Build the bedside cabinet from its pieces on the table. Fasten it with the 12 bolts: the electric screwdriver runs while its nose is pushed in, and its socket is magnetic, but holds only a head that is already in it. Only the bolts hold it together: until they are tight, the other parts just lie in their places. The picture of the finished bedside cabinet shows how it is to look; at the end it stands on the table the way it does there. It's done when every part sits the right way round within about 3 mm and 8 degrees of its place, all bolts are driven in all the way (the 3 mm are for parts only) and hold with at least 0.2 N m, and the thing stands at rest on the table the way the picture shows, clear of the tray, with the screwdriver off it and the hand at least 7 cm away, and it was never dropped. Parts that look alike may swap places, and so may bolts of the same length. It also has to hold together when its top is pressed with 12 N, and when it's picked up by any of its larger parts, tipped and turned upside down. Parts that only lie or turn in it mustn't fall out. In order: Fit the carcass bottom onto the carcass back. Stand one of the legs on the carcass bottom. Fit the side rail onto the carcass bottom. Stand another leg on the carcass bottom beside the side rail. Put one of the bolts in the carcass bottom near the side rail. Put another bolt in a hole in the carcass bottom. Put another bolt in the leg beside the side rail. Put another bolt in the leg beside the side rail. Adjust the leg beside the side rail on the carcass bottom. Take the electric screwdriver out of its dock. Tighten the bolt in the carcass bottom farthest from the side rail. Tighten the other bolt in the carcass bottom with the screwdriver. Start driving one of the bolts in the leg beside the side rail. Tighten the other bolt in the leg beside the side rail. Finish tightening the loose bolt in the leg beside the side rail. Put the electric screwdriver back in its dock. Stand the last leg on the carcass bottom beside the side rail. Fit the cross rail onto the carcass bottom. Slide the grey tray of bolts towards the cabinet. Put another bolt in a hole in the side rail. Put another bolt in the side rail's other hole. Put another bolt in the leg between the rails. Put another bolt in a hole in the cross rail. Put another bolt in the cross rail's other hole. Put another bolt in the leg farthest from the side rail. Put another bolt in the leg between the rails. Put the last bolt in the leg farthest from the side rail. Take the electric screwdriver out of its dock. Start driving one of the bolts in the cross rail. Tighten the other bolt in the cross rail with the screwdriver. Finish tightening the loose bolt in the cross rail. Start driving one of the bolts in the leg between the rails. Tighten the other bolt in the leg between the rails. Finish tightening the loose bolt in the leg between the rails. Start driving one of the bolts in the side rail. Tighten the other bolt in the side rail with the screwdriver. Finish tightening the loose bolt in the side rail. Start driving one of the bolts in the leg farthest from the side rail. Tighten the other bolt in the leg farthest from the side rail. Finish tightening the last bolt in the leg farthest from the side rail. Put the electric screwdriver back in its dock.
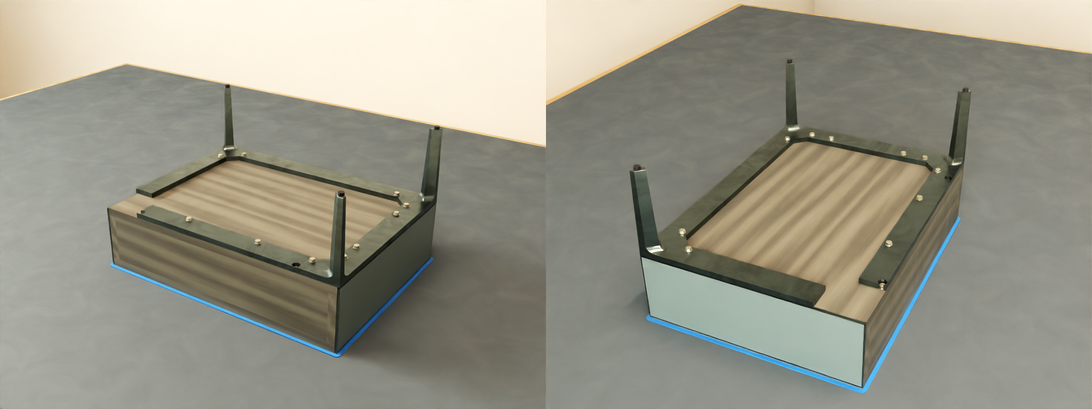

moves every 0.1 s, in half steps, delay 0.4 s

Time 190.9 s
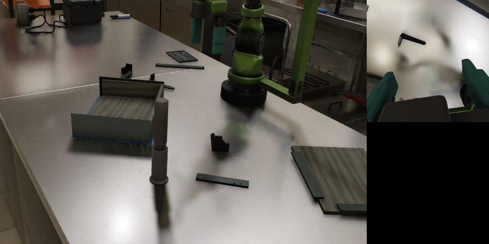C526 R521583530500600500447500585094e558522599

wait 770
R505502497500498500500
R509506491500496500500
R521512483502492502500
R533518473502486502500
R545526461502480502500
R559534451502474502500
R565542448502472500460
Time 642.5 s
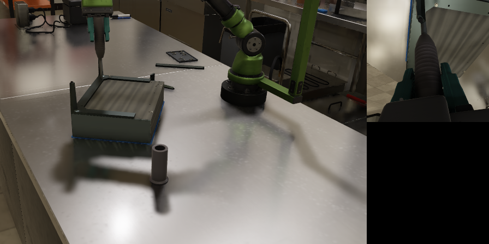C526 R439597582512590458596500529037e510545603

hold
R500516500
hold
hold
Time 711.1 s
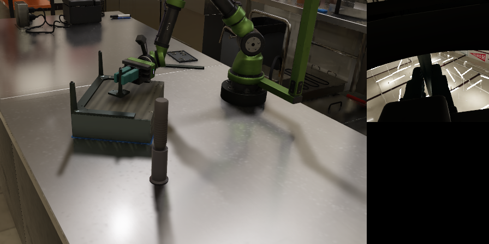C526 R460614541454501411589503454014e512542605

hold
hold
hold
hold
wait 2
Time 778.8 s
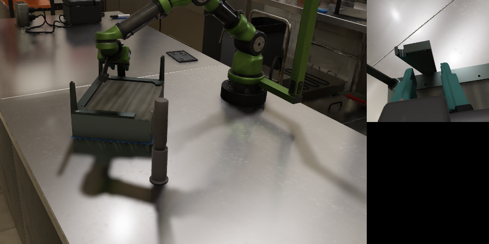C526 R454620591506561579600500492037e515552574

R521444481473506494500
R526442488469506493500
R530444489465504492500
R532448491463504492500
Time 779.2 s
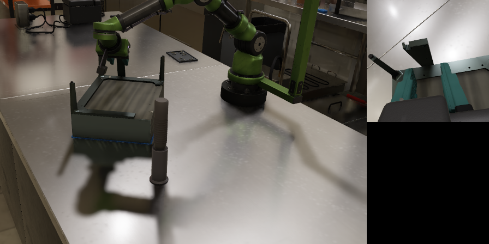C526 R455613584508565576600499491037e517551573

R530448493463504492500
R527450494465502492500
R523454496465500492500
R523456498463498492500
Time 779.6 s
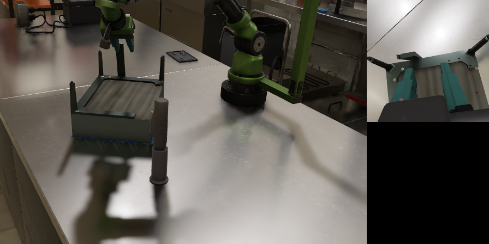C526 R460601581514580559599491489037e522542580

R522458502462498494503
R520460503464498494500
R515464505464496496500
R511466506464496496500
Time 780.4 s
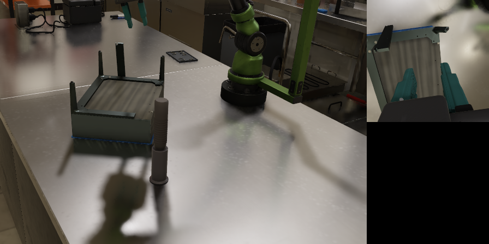C526 R471581580523597509597477500037e532530597

R498486514464496500500
R493492517463496502500
R489500518463496504500
R485508520463498504500
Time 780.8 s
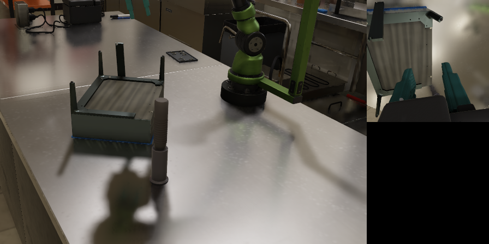C526 R472575582524596484597477510040e534527603

R482514521463498504500
R478524523463500504500
R474532524463502504500
R472542526463506504500e468518533
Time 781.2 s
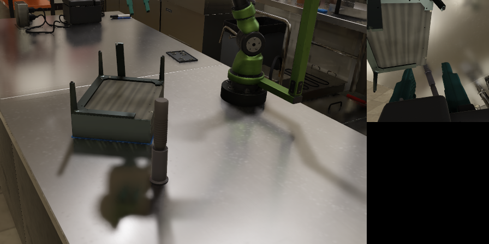C526 R471574586524588459597482519040e534527608

R472550526465508504500
R472560524465510504500
R474568522465512502500
R476576522465514502500
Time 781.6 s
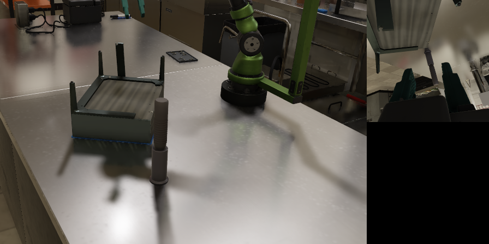C526 R466578590522574436597491523040e530529614

R480580523467516501500
R482586521468518499500
R485588520470520499500
R490580515476520498500
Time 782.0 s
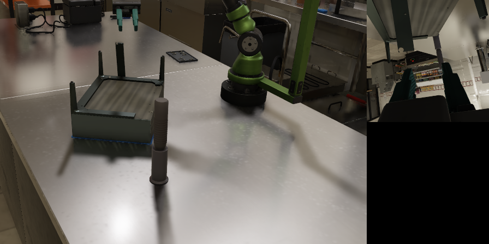C526 R460591596515555418599499517040e521535621

R492568509480516497500
R497548506486512498500
R499530504492508499500
R500514502
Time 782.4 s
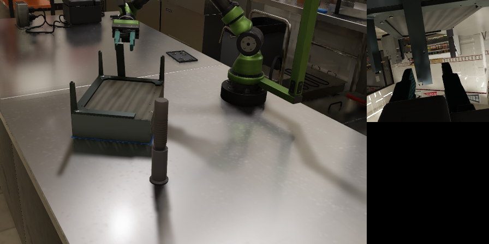C526 R456609600503533406600501504040e512545629

hold
R500500500500500500500
hold
hold
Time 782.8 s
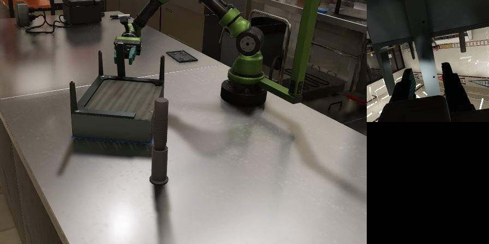C526 R455620602495522403600499494040e507552634

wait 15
R500500498
R499502494
R498502489
R497504483
R498506477
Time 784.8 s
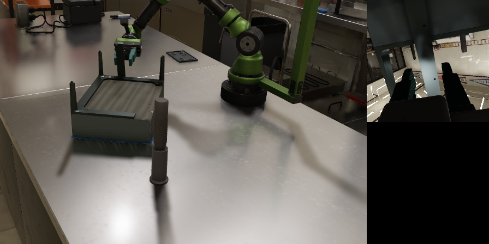C526 R455621602494522403600499494040e507553634

R498506473
R498506475
R499504482
R500502488
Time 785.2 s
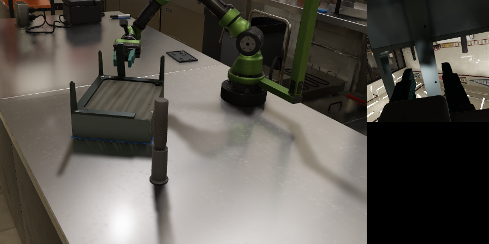C526 R454621599494522403600499494040e506553633

R499500494
R501500496
R500500498
hold
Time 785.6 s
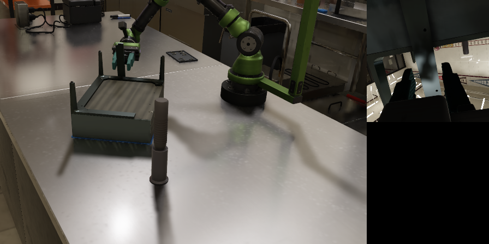C526 R454622594494521402600499494040e505552630

R500500500500500500460
hold
hold
hold
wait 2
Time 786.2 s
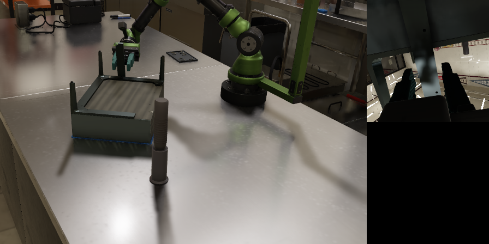C526 R454623593494522403600499494040e505552629

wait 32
R500496502
R500492502
R502484500502500502500
R504478499503498505500
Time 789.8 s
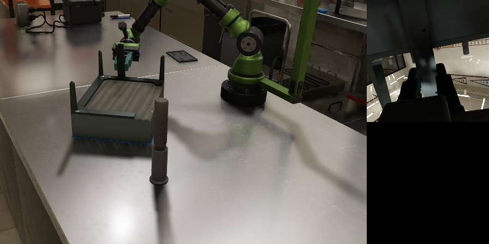C526 R454623593494522403600499494025e505552629

R508472499507496509500
R512470498510492514500
R515474496513488518500
R517480495517486523500
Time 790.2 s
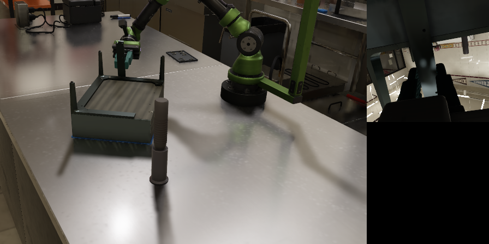C526 R454620594494522403600500494025e506551629

R519484495518484525500
R519482493520482526500
R520482489518480525500
R520484487518480525500
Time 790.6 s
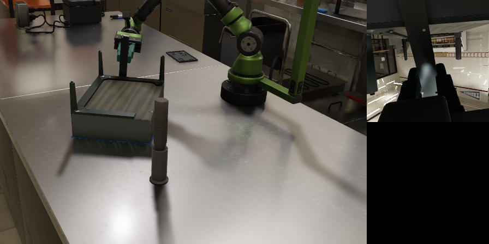C526 R457615593498530405599512501025e511545627

R523486485516480525500
R523488483515478523500
R523490483515476523500
R524490479515476523500
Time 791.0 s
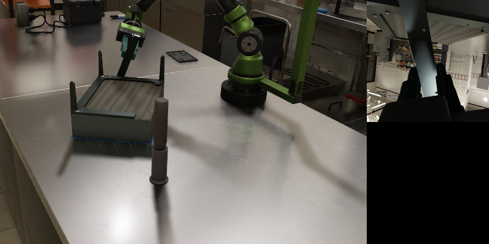C526 R461611591503543410594530517025e517539624

R524492478513476522500
R522494477513474522500
R520494477511472522500
R520496475511472522500
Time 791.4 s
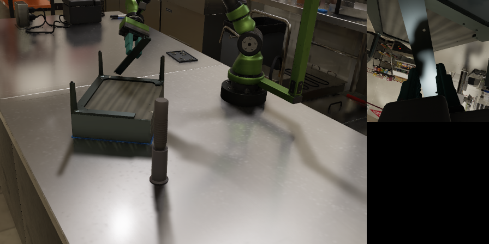C526 R466609588509554417583543536025e523534620

R520498475511472520500
R522500477511472520500
R522500477509470520500
R522500475507470519500
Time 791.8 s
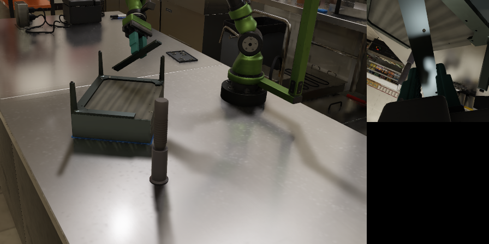C526 R471607583514562423568551553025e528530617

R522502477509470518500
R522504477509470518500
R520506479507470517500
R520506479507470517500
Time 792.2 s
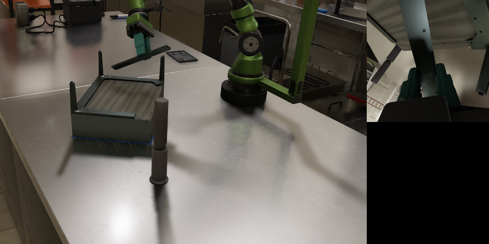C526 R476607578520571433543555571025e532528614

R519508481507468517500
R519510481507468517500
R517510482508468515500
R517510484508468515500
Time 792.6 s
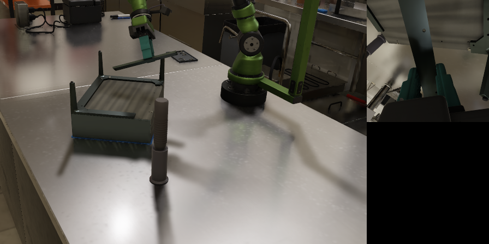C526 R481608573524578442519555582025e535527612

R515512484508468515500
R515514484506468515500
R512514486506468515500
R510514485506468515500
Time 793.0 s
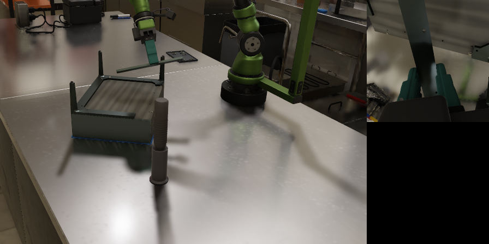C526 R485611569526584453492550586025e537526610

R508514487508468515500
R508514487508468515500
R506514489506468515500
R504516490506468515500
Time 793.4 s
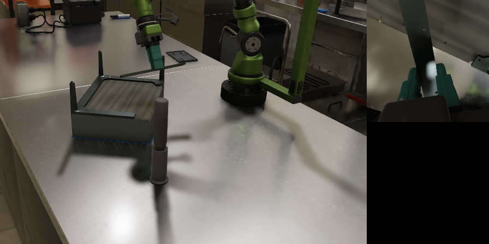C526 R488614566526589463465544583025e538526608

R503516492506468513500
R503516492506468513500
R501516492506468515500
R499516492508466515500
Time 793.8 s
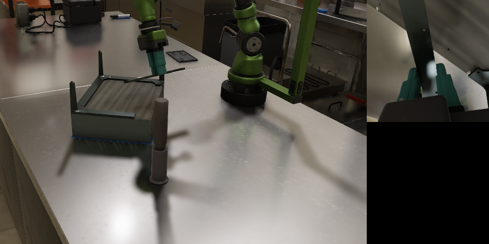C526 R489617563523594474442535574025e538526606

R497516491508466515500
R497518491506466513500
R495518491506468513500
R491516491506468515500
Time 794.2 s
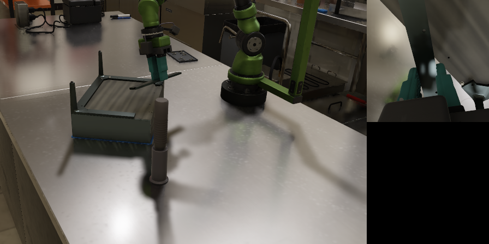C526 R489620562519597482425526561025e538526604

R491516491506468515500
R489516492506466513500
R491516494506470511500
R491512494504476511500
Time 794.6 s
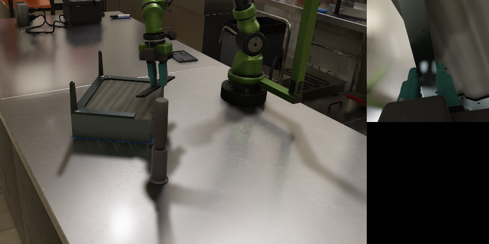C526 R488624559511599492408513538025e537527602

R495508495503482509500
R496504497503488505500
R498502500502494502500
hold
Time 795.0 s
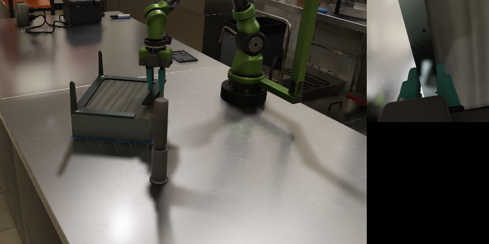C526 R486628558503600498401503516025e536527600

hold
hold
hold
hold
